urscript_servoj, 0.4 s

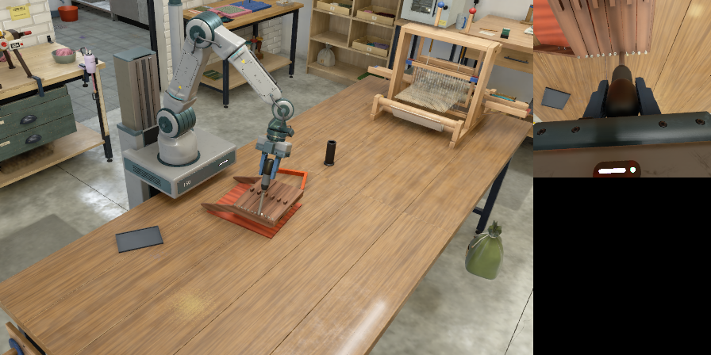R joints -6 16 11 119 -31 53 -61, 471 27 981, 5 -36 -93, 99 14 0, 34. Torso joints 506. Base. Camera 1274 -1060 1863, -50 67 -55, 78 62 4
servoj([-0.1016, 0.2842, 0.1844, 2.0804, -0.5436, 0.9167, -1.0672])
rq_move(176)
set_torso([0.506])
set_base([0.000, 0.000, 0.0000])

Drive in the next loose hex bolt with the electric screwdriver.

servoj([-0.1696, 0.3111, 0.1784, 2.0794, -0.6212, 0.9566, -0.9571])
rq_move(199)
set_base([0.000, 0.000, -0.0002])
